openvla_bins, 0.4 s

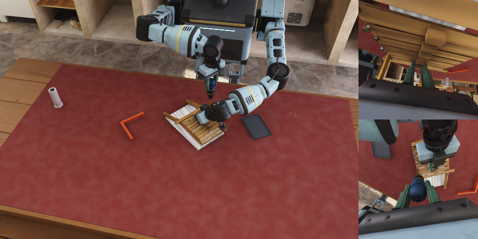R 143 -155 1473, 3 67 74, -80 46 -39, 36. L 90 -18 1557, -42 7 91, -79 46 -40, 17. Base. Camera 1241, -3 -67 -74

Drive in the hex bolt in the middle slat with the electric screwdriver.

128 124 125 128 128 128 61 128 128 128 128 128 128 23 128 128 128
